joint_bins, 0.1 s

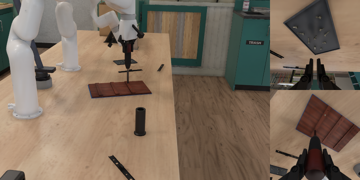R joints 32 19 16 95 -6 66 89, 457 75 217, 1 0 -100, -64 -77 -1, 34. L joints -11 -7 -19 156 58 14 -84, 400 529 88, 45 -2 -89, -1 100 -3, 8. Camera 629 -1479 593, -8 93 -37, 100 9 2

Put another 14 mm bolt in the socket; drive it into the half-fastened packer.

128 128 127 128 128 128 128 0 128 128 128 128 128 128 128 26
